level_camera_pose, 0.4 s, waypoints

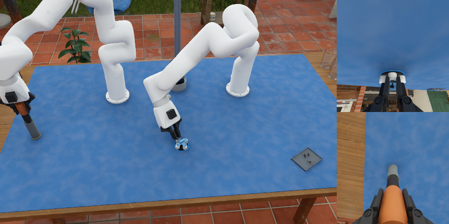R -623 855 874, 0 100 0, 97 0 25, 38. L 32 1001 856, 40 79 -47, 77 -1 64, 13. Camera 1045, 0 71 70, 100 0 0
R344714468500600500597500525038 L508750464540579453577499564013

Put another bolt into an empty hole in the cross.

R344714469500600500596500526028 L508748464539580454577499564014
